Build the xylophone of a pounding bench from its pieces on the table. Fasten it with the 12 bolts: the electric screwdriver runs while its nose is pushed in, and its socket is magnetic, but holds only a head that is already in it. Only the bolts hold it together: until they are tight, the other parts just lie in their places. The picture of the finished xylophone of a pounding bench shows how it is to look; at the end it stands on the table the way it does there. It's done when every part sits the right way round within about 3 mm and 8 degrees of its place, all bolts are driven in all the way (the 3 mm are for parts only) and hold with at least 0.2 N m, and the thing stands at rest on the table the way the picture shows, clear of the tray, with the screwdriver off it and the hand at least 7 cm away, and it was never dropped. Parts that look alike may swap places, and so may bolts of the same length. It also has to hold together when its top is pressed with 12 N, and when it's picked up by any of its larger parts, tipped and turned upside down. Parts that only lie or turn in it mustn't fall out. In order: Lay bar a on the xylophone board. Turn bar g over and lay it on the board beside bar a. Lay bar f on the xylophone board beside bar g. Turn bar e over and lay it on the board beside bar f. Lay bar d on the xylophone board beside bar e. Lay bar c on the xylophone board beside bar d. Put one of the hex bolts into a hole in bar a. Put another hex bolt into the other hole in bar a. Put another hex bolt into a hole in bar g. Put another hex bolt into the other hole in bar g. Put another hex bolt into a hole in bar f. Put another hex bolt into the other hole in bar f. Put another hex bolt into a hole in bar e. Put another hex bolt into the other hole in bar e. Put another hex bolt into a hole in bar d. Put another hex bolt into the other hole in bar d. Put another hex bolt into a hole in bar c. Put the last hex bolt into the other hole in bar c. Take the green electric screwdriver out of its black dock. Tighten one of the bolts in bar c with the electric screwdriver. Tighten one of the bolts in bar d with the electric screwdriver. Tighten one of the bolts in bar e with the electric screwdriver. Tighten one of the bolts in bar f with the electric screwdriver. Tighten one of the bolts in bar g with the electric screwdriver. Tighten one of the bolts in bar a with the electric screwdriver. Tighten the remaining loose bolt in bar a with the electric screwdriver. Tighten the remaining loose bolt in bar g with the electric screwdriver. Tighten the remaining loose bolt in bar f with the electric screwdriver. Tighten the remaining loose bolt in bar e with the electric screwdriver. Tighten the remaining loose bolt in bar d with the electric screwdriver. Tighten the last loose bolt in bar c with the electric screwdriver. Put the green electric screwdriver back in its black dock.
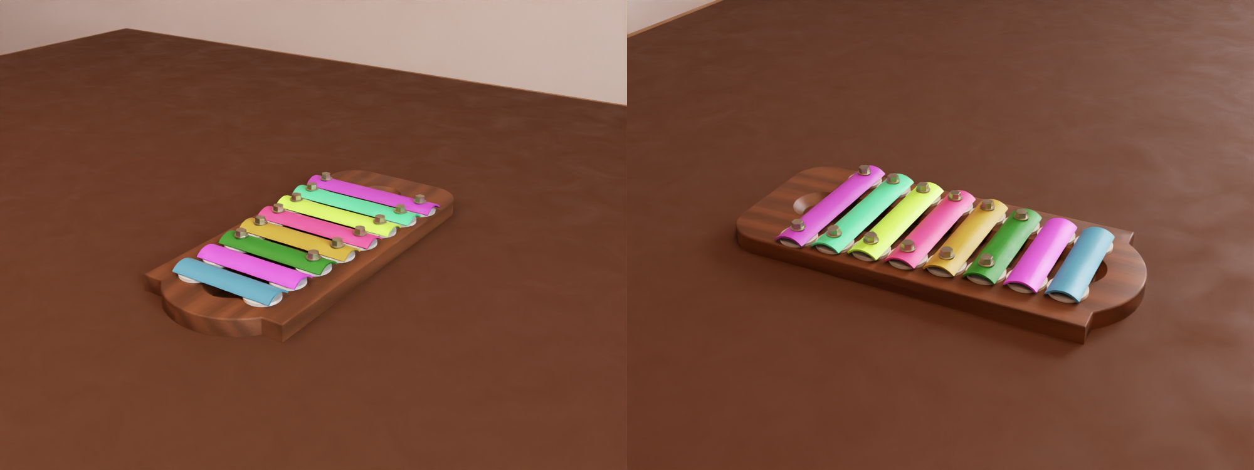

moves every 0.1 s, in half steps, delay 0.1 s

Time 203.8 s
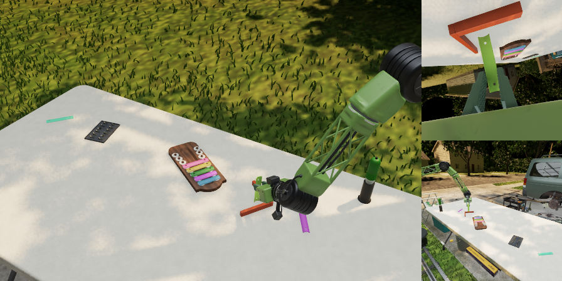C536 R539754538461550578410499456022e630628508

hold
R500500500
hold
hold
hold
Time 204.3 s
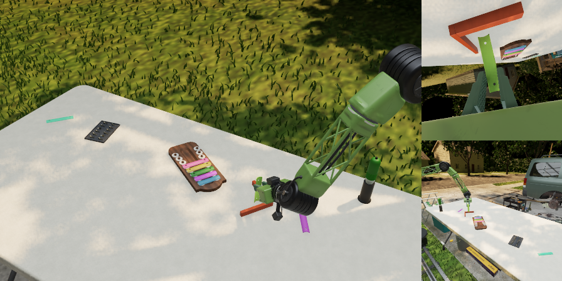C536 R539754538461549578410499456022e630628507

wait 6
R500502500
R501510498
R504520495498500499500
R503526490
R503526488
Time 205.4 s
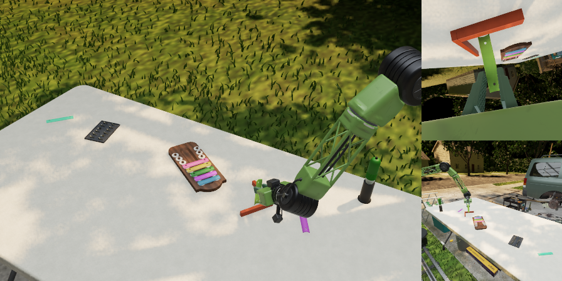C536 R540757537461550578410499456022e630630507

R506520487
R506508487
R505502489
R504502495
